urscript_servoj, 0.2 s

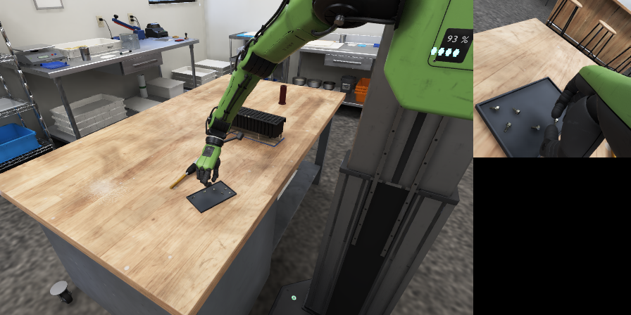R joints -53 45 46 53 41, 2 -526 25, 10 5 -99, 99 11 11, 4, tips 17 33 107, 18 61 108, 6 43 74, -10 40 66. Torso joints 833. Base. Camera 582 -71 606, -72 -43 -54, -51 86 0
servoj([-0.9281, 0.7778, 0.7987, 0.9196, 0.7213])
rq_move(245)
set_thumb([0.017, 0.033, 0.107])
set_index([0.018, 0.061, 0.108])
set_middle([0.006, 0.043, 0.074])
set_ring([-0.010, 0.040, 0.066])
set_torso([0.833])
set_base([0.000, 0.000, 0.0000])

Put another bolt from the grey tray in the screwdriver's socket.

servoj([-0.9317, 0.7613, 0.8263, 0.8843, 0.6710])
rq_move(244)
set_thumb([0.017, 0.033, 0.106])
set_index([0.018, 0.061, 0.107])
set_torso([0.831])
set_base([0.000, 0.000, 0.0003])
